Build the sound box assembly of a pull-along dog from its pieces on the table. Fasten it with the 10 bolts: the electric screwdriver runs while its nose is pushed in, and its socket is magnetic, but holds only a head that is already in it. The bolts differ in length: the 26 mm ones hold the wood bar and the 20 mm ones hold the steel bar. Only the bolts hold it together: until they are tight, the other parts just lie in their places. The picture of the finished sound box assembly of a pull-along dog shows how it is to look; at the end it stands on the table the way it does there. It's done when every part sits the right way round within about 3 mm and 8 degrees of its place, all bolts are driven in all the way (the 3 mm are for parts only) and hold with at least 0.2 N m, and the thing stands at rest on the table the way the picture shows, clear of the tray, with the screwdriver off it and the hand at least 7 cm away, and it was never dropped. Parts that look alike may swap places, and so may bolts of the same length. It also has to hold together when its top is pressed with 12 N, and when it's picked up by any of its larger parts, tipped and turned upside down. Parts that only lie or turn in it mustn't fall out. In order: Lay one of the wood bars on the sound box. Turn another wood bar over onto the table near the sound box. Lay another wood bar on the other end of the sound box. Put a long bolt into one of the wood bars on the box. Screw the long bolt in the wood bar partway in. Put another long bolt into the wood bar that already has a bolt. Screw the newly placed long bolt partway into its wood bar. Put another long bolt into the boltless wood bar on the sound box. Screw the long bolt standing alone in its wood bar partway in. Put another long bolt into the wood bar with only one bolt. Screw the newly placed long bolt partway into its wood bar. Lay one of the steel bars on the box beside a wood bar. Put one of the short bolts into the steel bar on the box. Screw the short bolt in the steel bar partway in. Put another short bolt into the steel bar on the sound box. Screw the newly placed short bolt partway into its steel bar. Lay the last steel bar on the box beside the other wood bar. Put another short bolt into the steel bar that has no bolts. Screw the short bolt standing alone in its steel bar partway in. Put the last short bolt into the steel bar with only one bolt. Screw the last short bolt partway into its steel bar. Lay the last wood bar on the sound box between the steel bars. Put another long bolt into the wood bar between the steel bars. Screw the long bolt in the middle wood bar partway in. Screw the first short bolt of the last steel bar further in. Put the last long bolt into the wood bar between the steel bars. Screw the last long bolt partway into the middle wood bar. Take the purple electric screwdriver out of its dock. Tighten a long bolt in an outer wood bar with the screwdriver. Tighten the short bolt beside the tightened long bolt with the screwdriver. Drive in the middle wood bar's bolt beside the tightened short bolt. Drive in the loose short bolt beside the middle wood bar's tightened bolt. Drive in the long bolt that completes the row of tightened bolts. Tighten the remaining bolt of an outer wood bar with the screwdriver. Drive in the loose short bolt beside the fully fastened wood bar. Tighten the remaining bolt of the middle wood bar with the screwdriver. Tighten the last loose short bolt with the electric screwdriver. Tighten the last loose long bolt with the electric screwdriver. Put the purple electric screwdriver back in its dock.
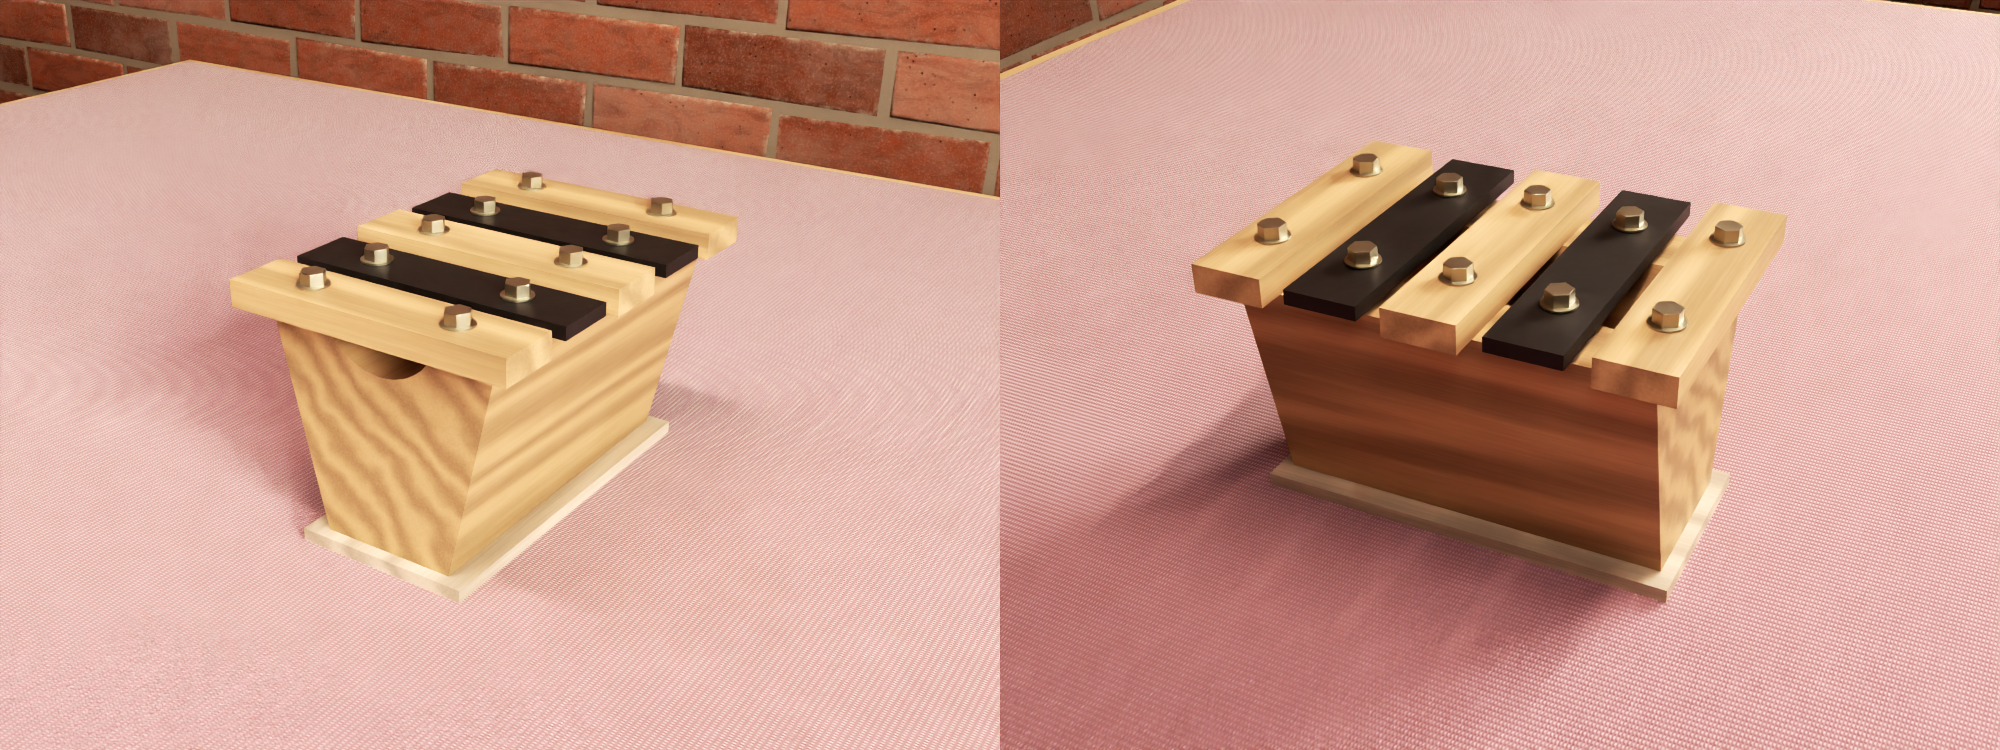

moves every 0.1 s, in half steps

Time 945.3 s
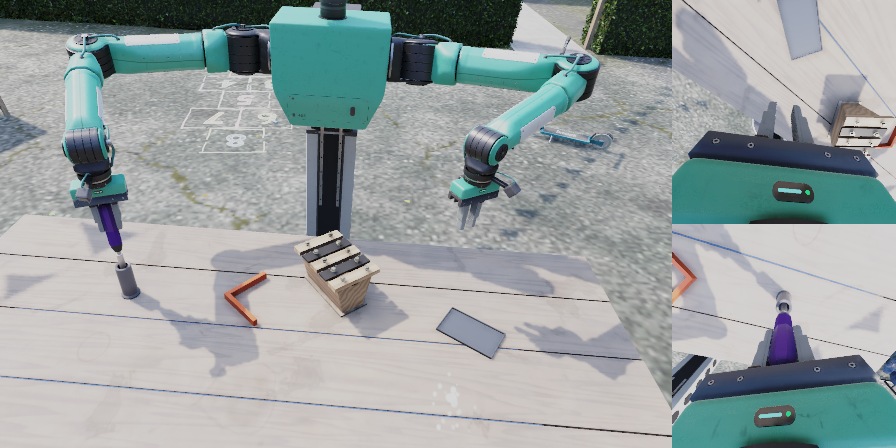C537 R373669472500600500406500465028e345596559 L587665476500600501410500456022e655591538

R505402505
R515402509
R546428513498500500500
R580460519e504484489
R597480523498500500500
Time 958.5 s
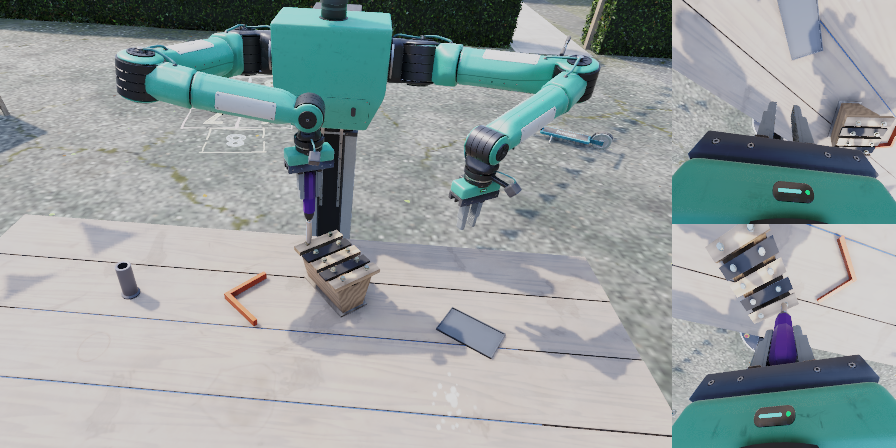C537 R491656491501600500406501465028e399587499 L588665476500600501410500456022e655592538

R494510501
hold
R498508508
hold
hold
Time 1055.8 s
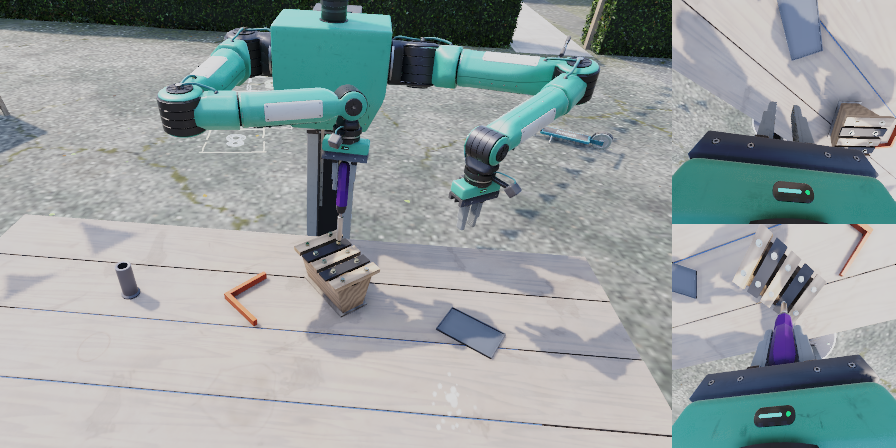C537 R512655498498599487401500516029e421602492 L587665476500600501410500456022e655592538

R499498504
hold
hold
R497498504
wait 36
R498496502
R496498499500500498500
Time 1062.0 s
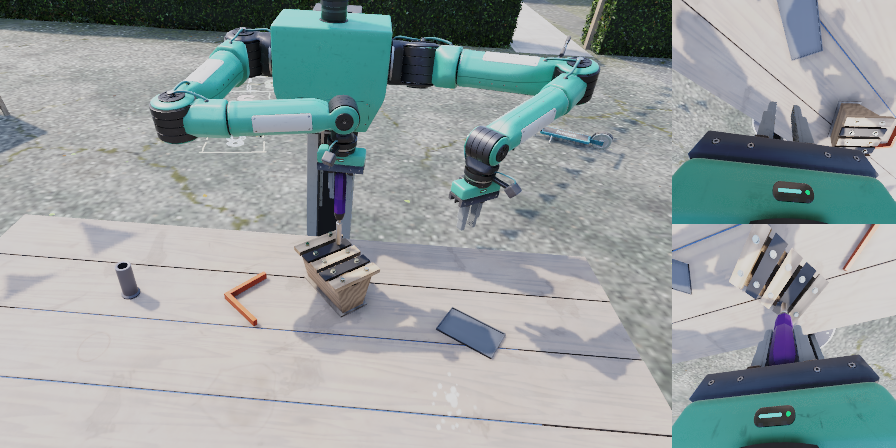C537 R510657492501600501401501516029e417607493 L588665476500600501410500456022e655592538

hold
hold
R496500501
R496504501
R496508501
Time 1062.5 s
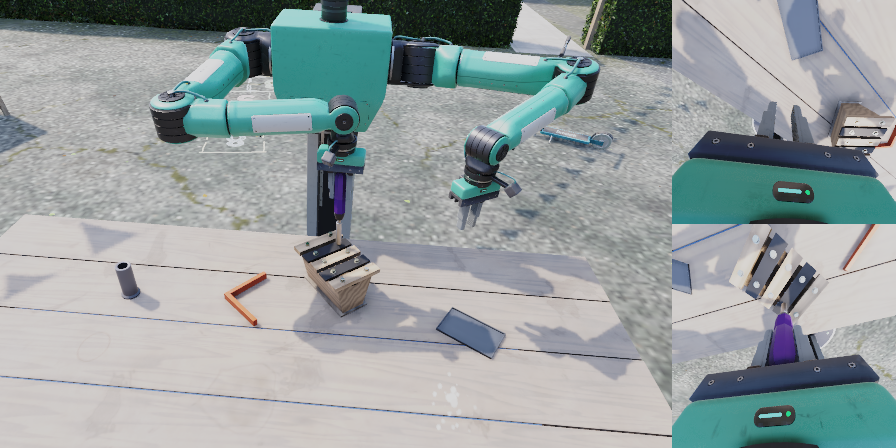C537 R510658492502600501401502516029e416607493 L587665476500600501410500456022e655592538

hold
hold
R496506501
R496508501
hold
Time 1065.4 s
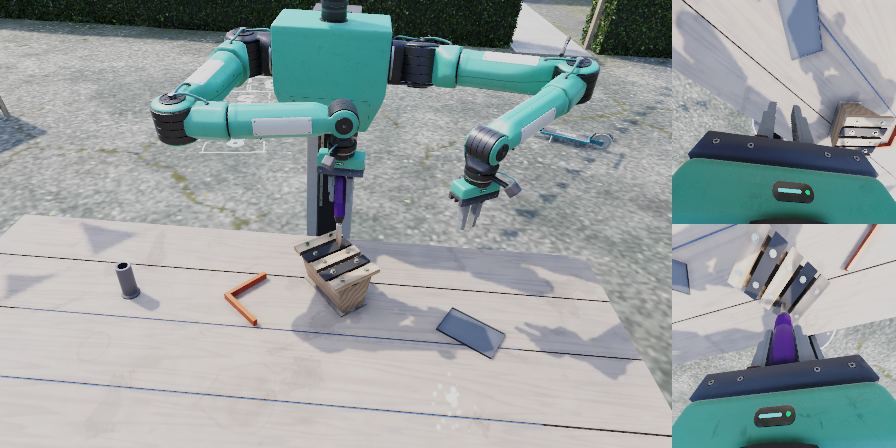C537 R510660493502600501401502516029e416608493 L587665476500600501410500456022e655592538

Re506534503
hold
hold
R496502501
R498492502497500504500
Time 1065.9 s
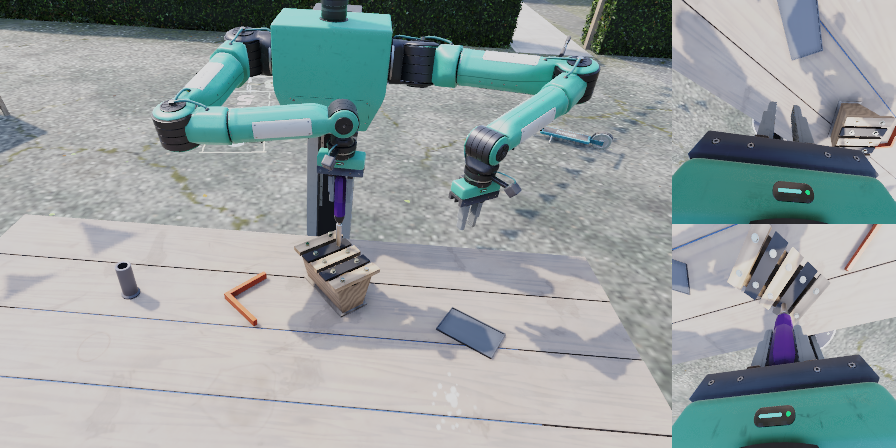C537 R510659493502600501401502516029e417612493 L587665476500600501410500456022e655592538

R498488502
R498486502
R495478505
R492472511495500503500
R488476528491500502500
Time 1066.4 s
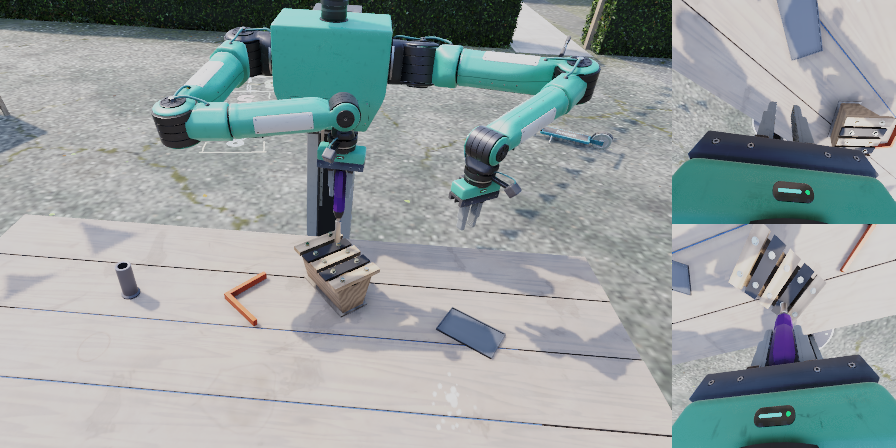C537 R510655493500600499401500516029e417609493 L587665476500600501410500456022e655592538

R487484548487500502500
R483490558487500502500
R481494555487500502500
R484500542491500502500
R491506525494500501500
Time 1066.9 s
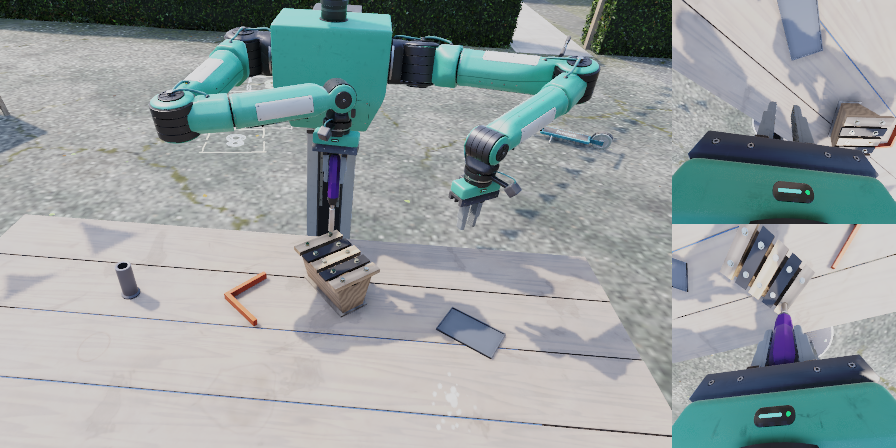C537 R506654506498599488401500516029e417607493 L587665476500600501410500456022e655592538

R496506511
hold
hold
hold
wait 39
R498498502
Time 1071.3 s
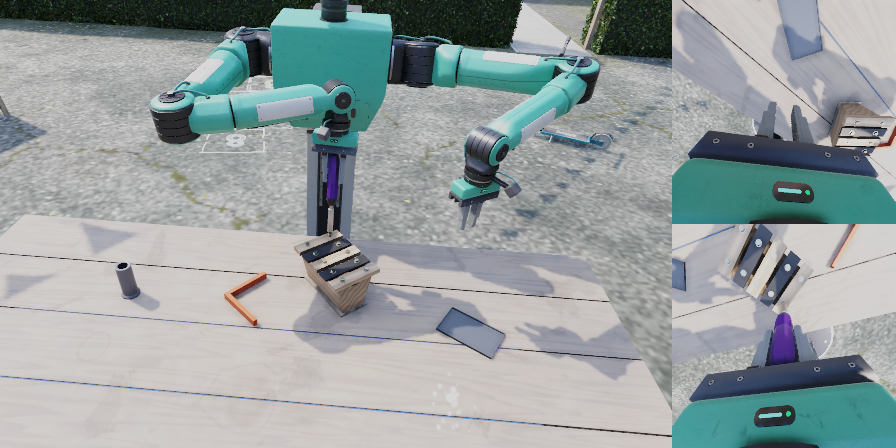C537 R506655507498599487401500516029e417607493 L587665476500600501410500456022e655592538

R496498497502500500500
R495498495502500498500
R496500499
R498500502
R498500502
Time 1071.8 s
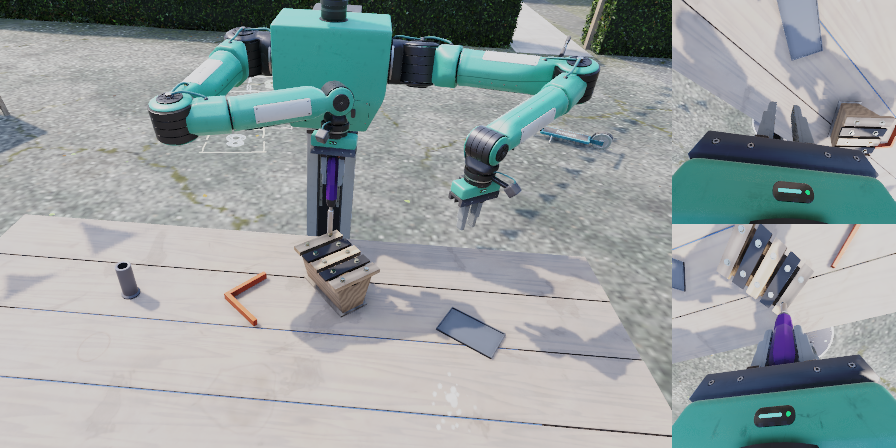C537 R505656506499599488401501516029e415608493 L587665476500600501410500456022e655592538

R498500502
R498500502
R496500499
R496500497
R497502495500500500500
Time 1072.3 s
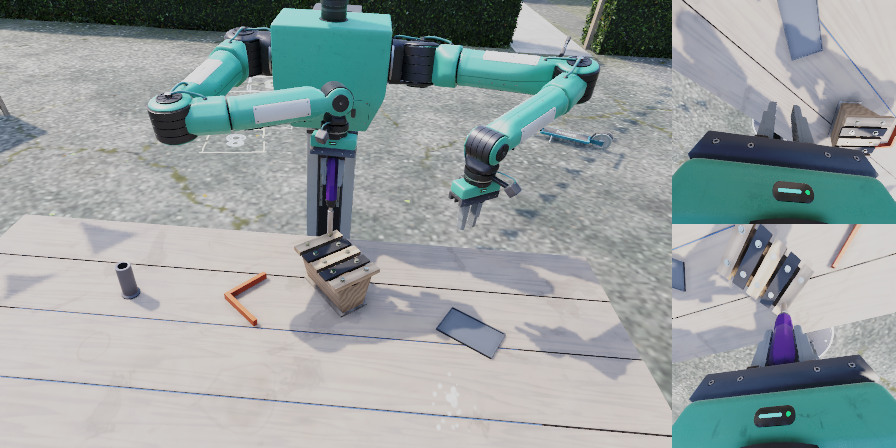C537 R505656505499599489401501516029e415608493 L587665476500600501410500456022e655592538

R497502495
R497502495502500500500
R498502491506500499500
R498502489508500500500
R496502491509500498500
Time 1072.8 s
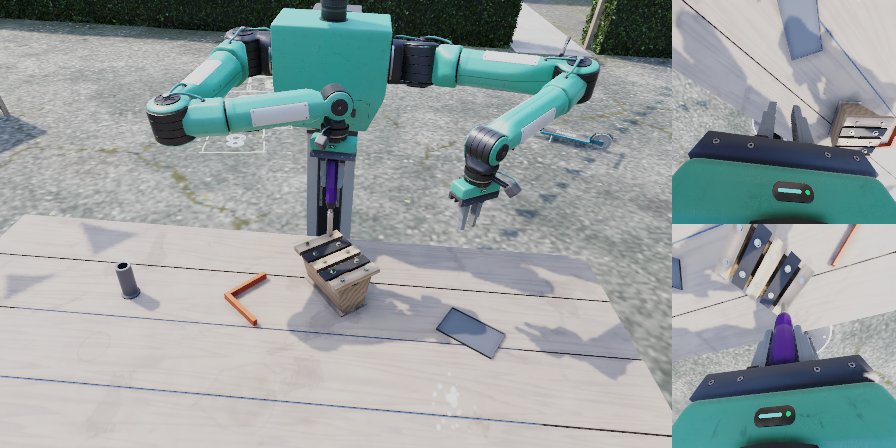C537 R505656503499600494401500516029e414609494 L587665476500600501410500456022e655592538

R495502493509500498500
R495502493509500498500
R495502495506500499500
R496502499504500499500
R498502502
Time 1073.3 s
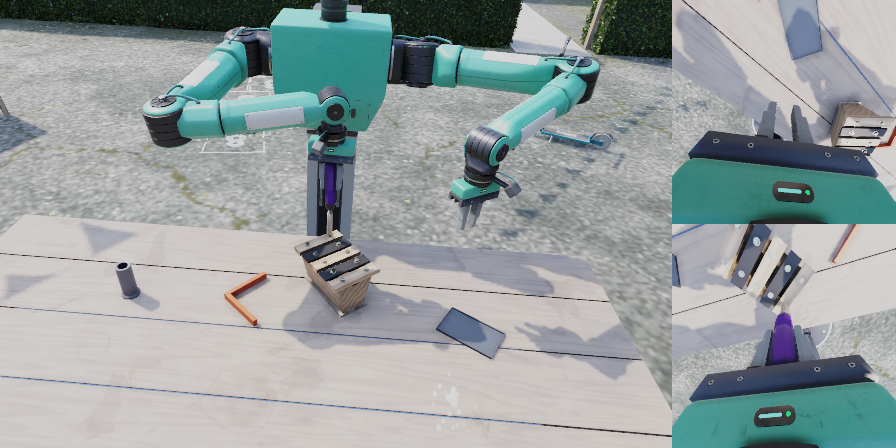C537 R504656501501600500401501516029e412610495 L587665476500600501410500456022e655592538

hold
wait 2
R497506504
hold
R497506504
R498506502
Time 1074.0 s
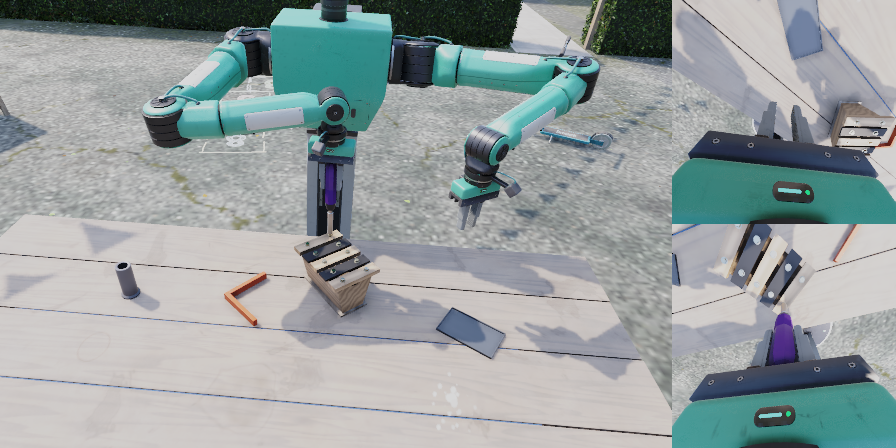C537 R504656501502600500401501516029e411611495 L588665476500600501410500456022e655592538

hold
R497502504
R497504504
hold
R496506501
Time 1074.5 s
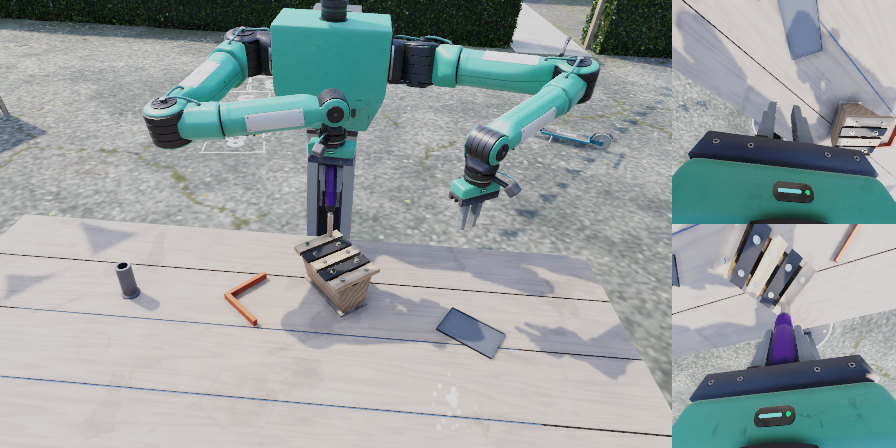C537 R505657501501600500401501516029e412611495 L587665476500600501410500456022e655592538

hold
hold
R497506504
hold
hold
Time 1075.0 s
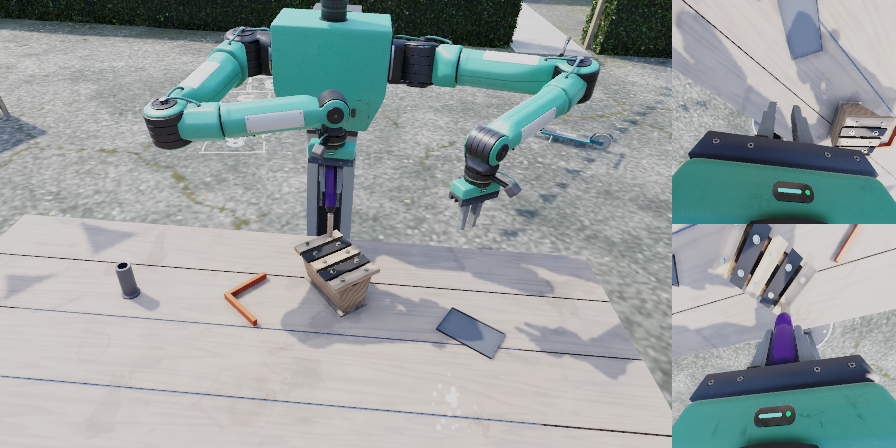C537 R505658501501600500401501516029e412612495 L587665476500600501410500456022e655592538

R496506501
hold
R495506503
R495506503
hold
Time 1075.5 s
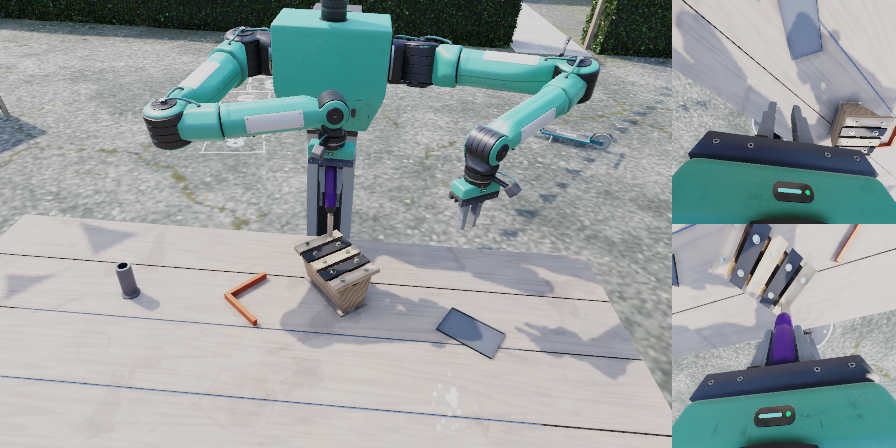C537 R505658501502600500401502515029e411612495 L587665476500600501410500456022e655592538

R496506501
hold
R496506501
hold
R495508503
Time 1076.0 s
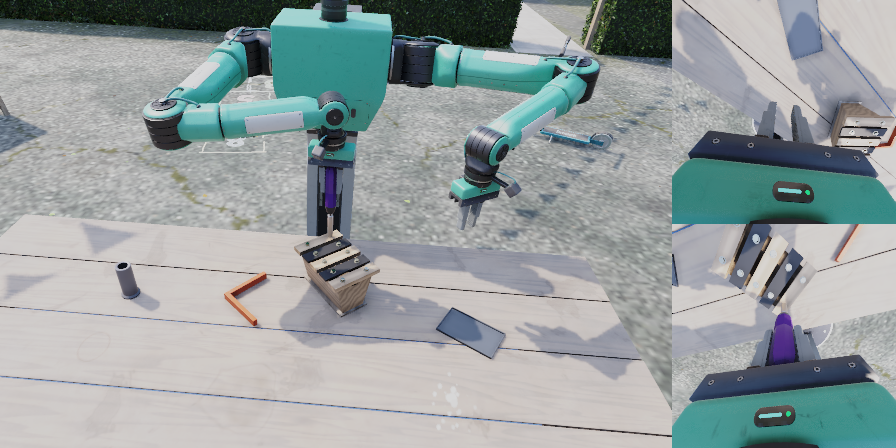C537 R505658501502600500401502515029e411612495 L587665476500600501410500456022e655592538

hold
hold
hold
R498506502
hold
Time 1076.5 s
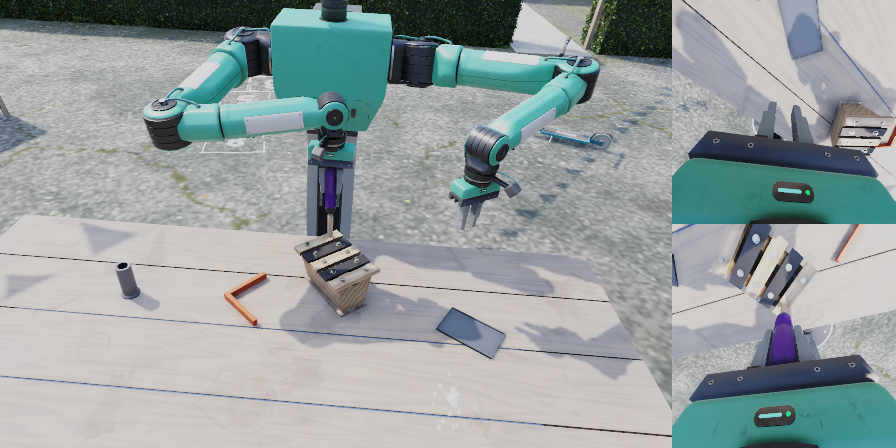C537 R505659501502600500401502515029e411612495 L587665476500600501410500456022e655592538

hold
hold
hold
hold
R496506501500502502500
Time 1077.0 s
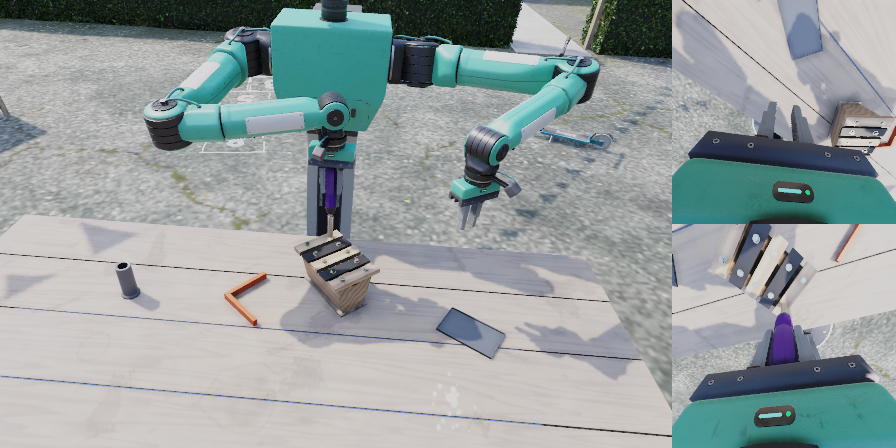C537 R505659501501600500401501515029e412612495 L587665476500600501410500456022e655592538

hold
hold
R495506503
hold
R496508501
hold
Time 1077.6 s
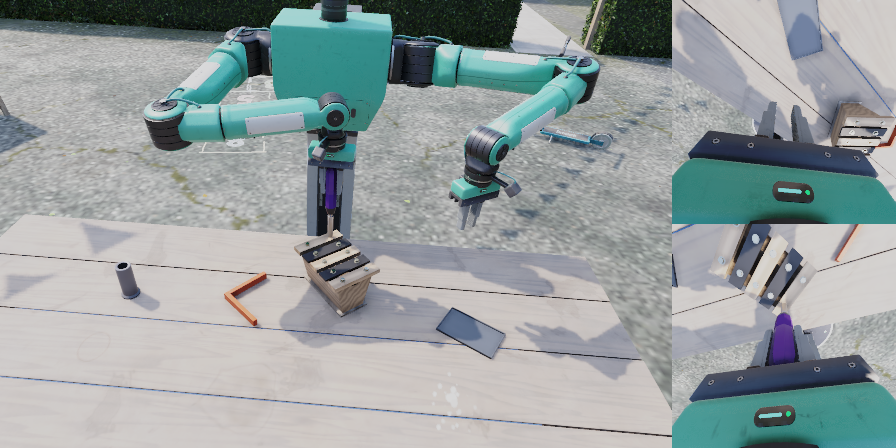C537 R505659501501600500401501516029e412613495 L587665476500600501410500456022e655592538

hold
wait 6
Re503538505
hold
hold
hold
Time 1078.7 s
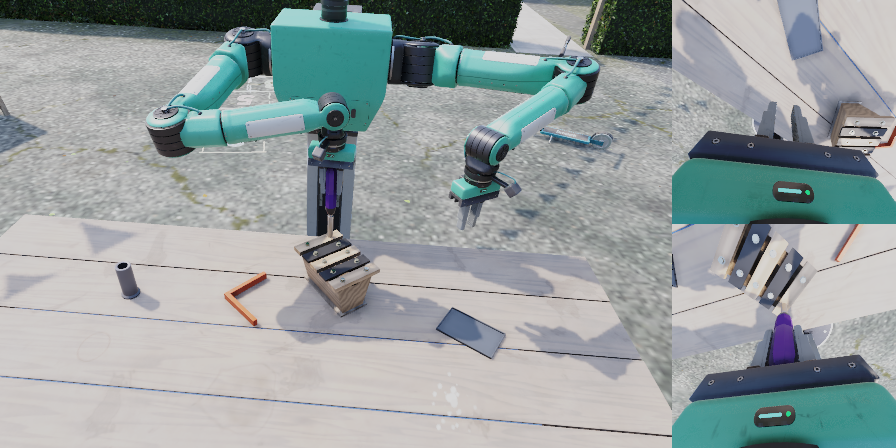C537 R505659501501600500401501516029e412617496 L587665476500600501410500456022e655592538

hold
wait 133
R495502503
R493492503
R493484503
R493484503
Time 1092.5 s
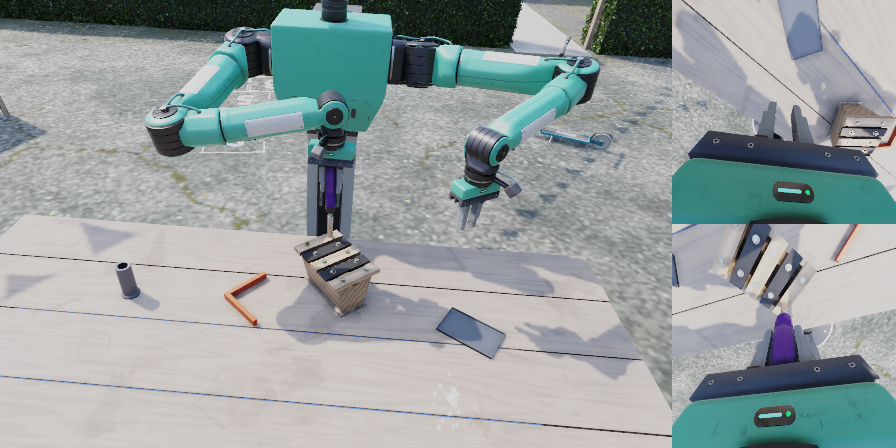C537 R504658501502600500401502516029e412616496 L588665476500600501410500456022e655592538

R493474503499502504500
R491464502499508504500e501468494
R478462496500514500500e480446500
R451468489500520500500
R424480483500526500500e424476526
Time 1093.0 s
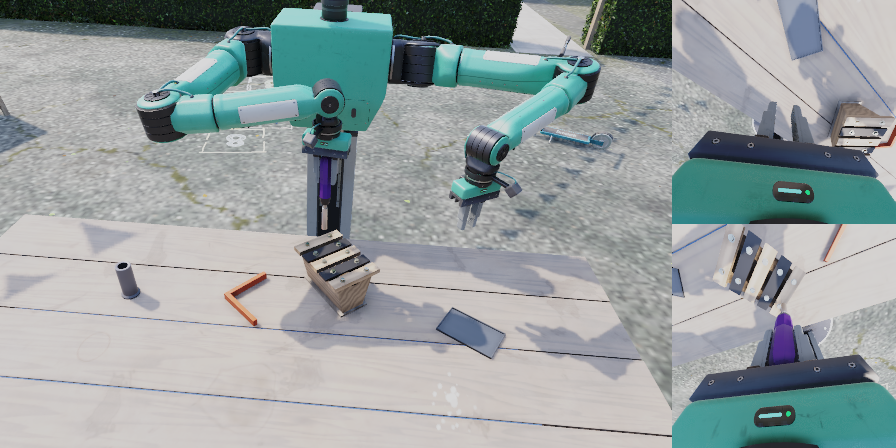C537 R499650500500600500403500526029e407607496 L588665476500600501410500456022e655592538

R407494484500528500500
R403498483500528500500
R404500482500528500500
R406500480500528502500
R404500482500528502500
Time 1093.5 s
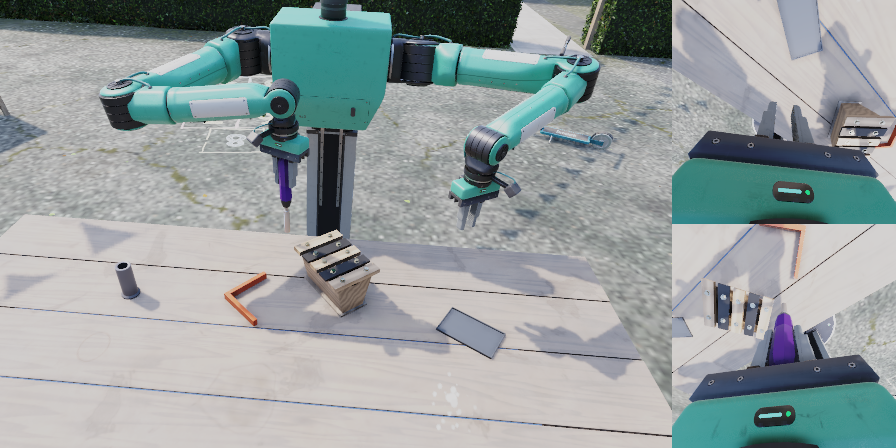C537 R474650494500600500414500550029e383607508 L587665476500600501410500456022e655591538

R400500479500530502500
R399502476500532500500
R399502476500530500500
R398502478500530502500
R400504479500532502500
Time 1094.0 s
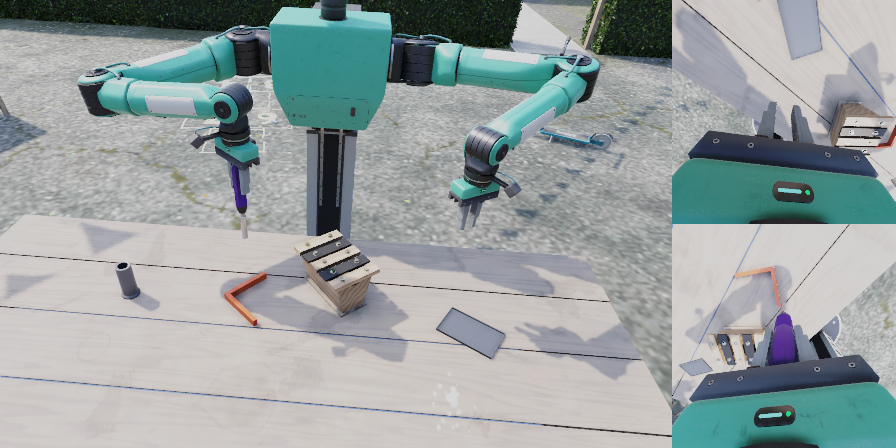C537 R447652487500600500431500573029e363607526 L587665476500600501410500456022e655591538

R402504481500532500500
R399504483500532500500
R400504481498532502500
R400504481498532502500
R401502483500532502500e471490554
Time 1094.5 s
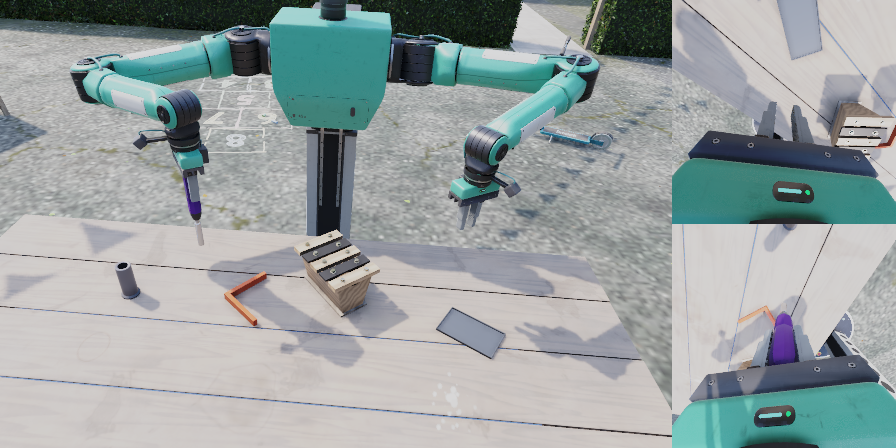C537 R419654481500600500457500590029e351606544 L587665476500600501410500456022e655591538

R401502485500532502500 Le498508498
R398502480500532502500e480494541
R400502479500530500500
R403498477498532500500
R408504482500532502500
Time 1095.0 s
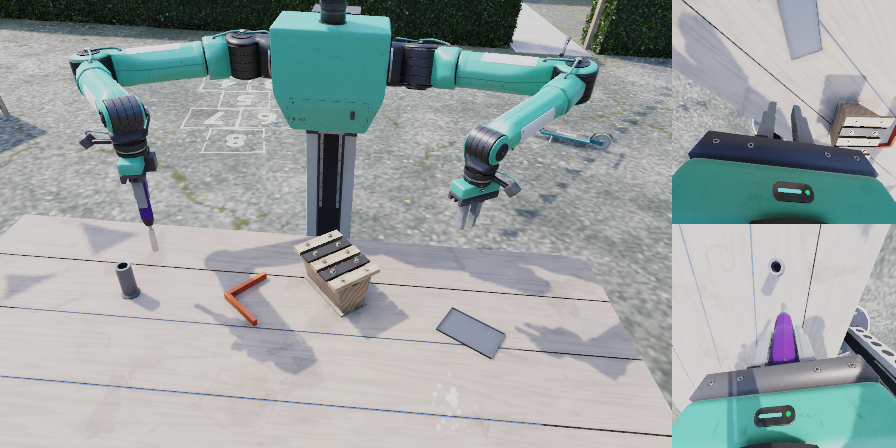C537 R392655476500600500485500599029e346605556 L587665476500600501410500456022e655593538

R412502483500530502500
R423506487500526502500
R443514491500520502500
R464522495500512500500
R484526501
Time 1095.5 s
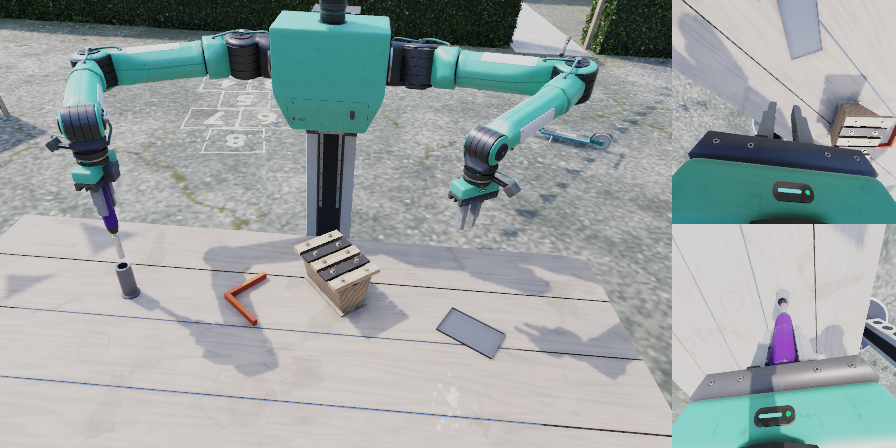C537 R373659472499600501507499600029e344606560 L587665476500600501410500456022e655593538

R497520504
R502506502498500502500
R504498503
R504496503500500500500
R502496502
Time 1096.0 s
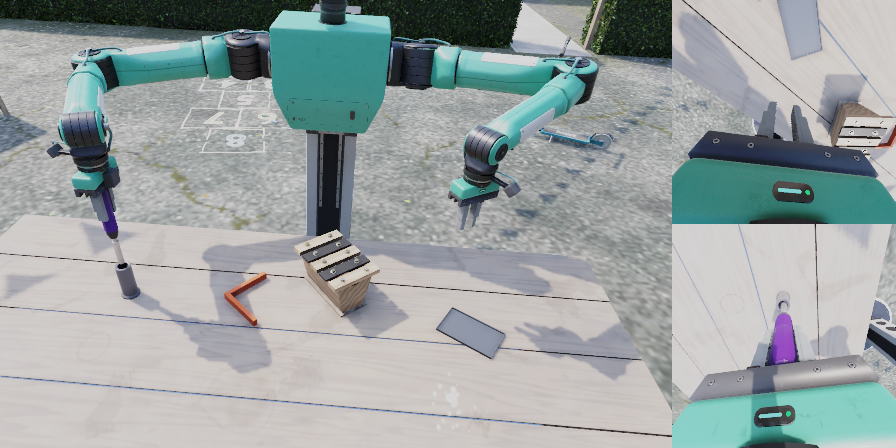C537 R373662472499600500507500600029e344606561 L587665476500600501410500456022e655593538

hold
hold
hold
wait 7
R502500502
R500512500
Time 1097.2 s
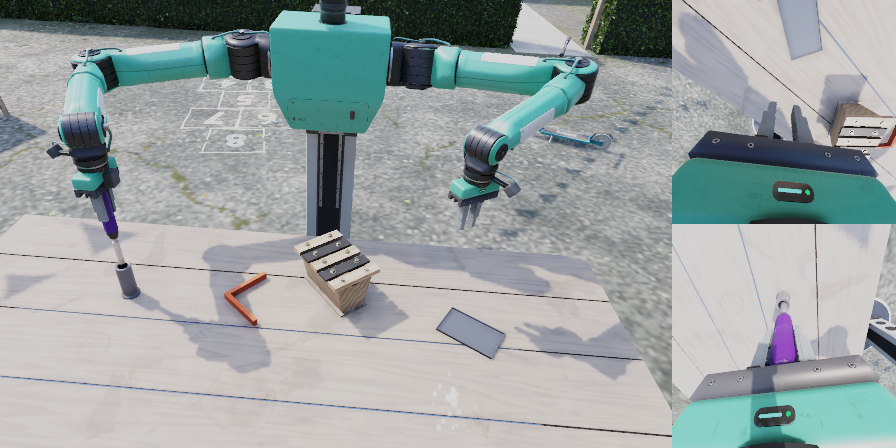C537 R373663472499600500507500600029e344606561 L587665476500600501410500456022e655593538

R500524498
R500538500
R500546502
R499552504
R499552504
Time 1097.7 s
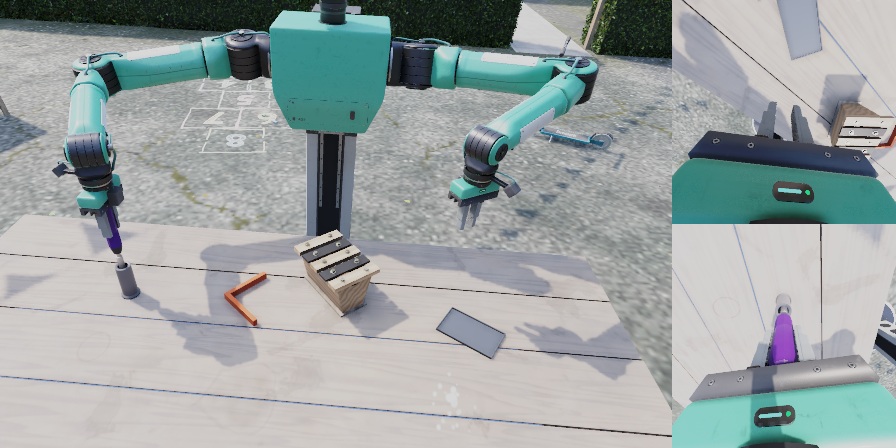C537 R373675472499600500507500600029e345609560 L587665476500600501410500456022e655593538

R499544504
R501534504
R502522502
R502516500
R500514500
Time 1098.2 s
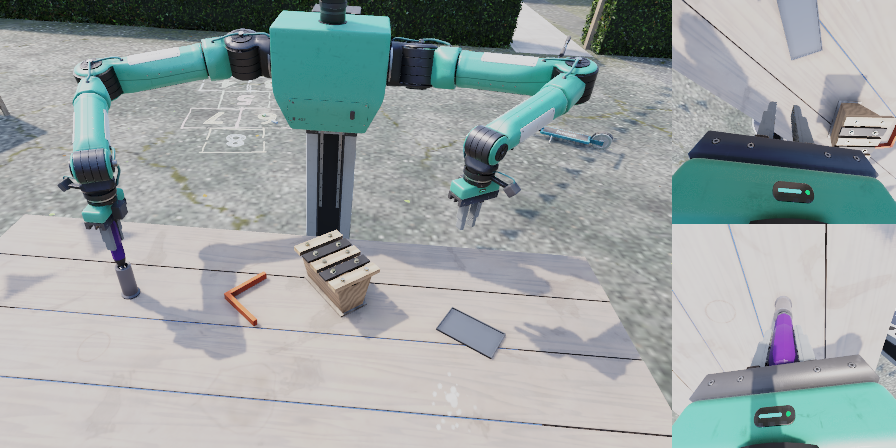C537 R373684472499600500507500600029e345612559 L587665476500600501410500456022e655593538

R500514500
R502512502
R502516502
hold
R500518502
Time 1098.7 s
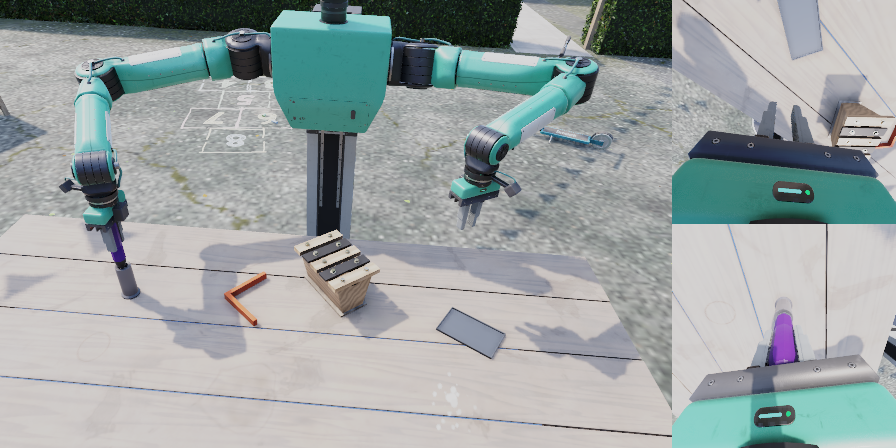C537 R373685472498600501507500600029e346613558 L587665476500600501410500456022e655593538

hold
R500518502498500498500
R500520502498500498518
hold
R500518502
hold
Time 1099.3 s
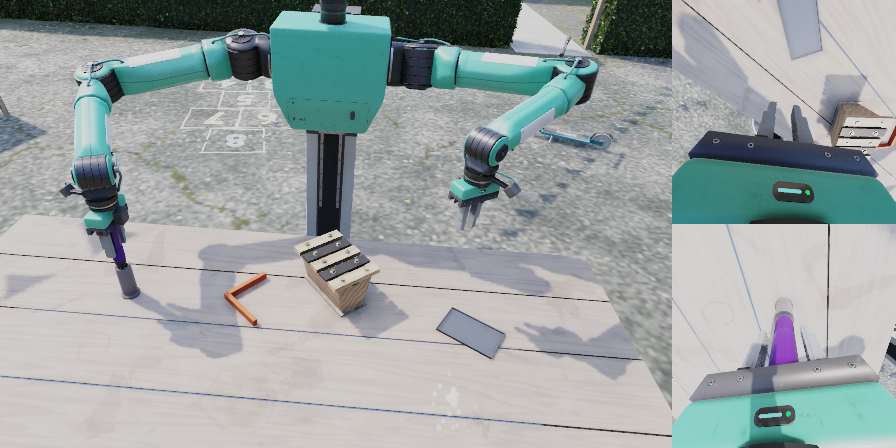C537 R373687471499600501507500600047e346614558 L587665476500600501410500456022e655593538

hold
hold
hold
hold
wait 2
R500486502
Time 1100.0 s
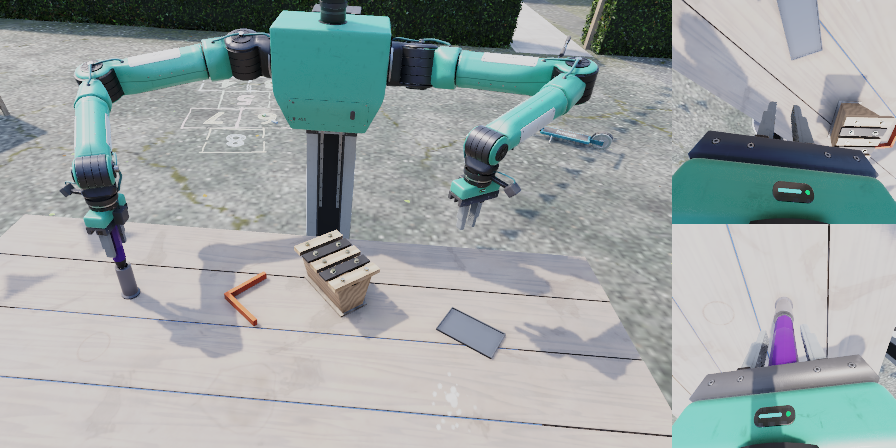C537 R373687471499600500507500600047e346613559 L587665476500600501410500456022e655593538

R500472500
R500454500
R500442500
R500432500
R502428502e498478498
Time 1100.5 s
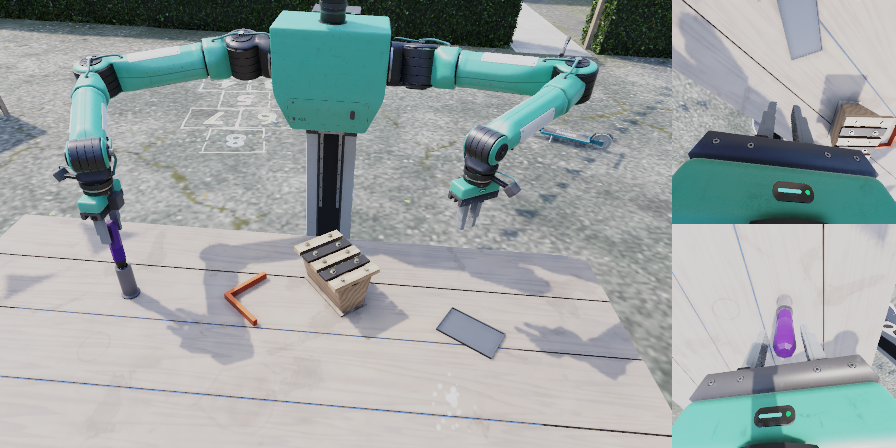C537 R372675471499600500507500600047e345610560 L587665476500600501410500456022e655593538

R502430500
R500438500
R500454502
R500468502
R500482502
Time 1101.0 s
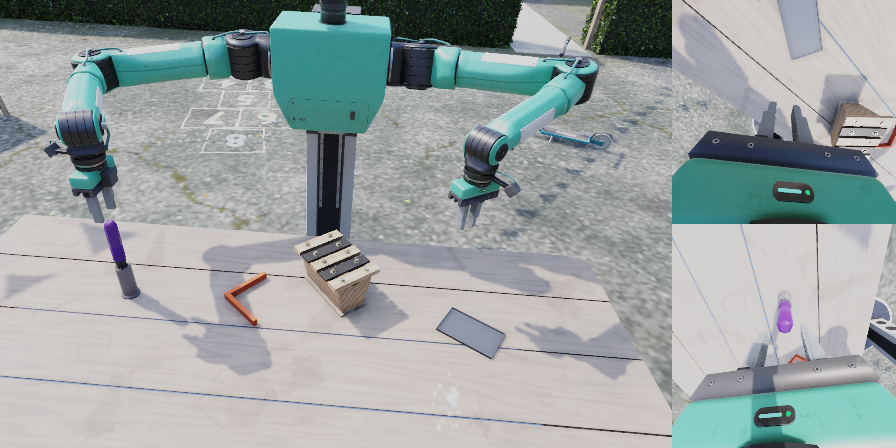C537 R372660471499600500507500600047e345606560 L587665476500600501410500456022e655593538

hold
hold
hold
hold
hold
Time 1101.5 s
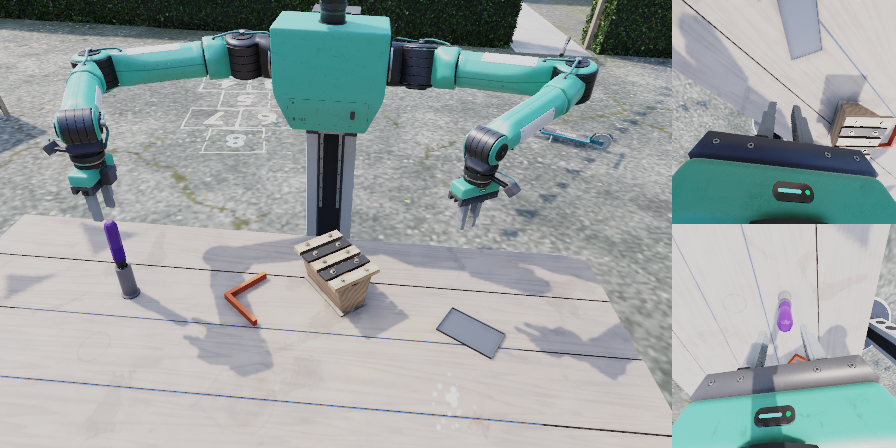C537 R372660471499600500507500600047e345606560 L587665476500600501410500456022e655593538

hold
hold
hold
hold
hold
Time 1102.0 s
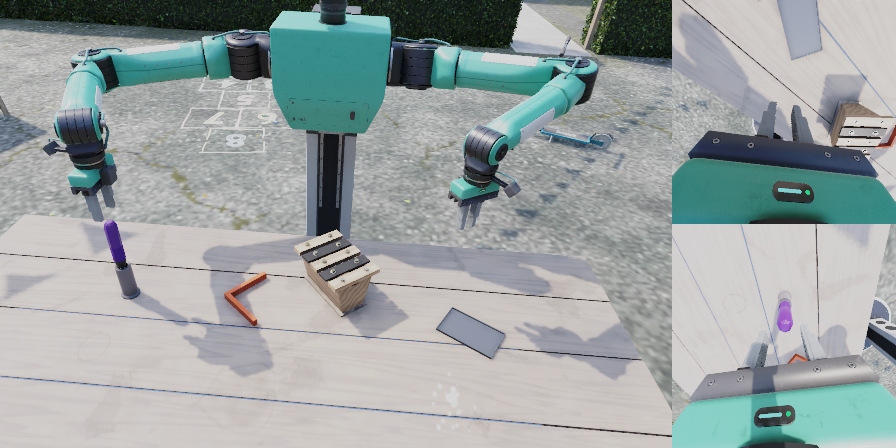C537 R372660471499600500507500600047e345606560 L587665476500600501410500456022e655593538

done
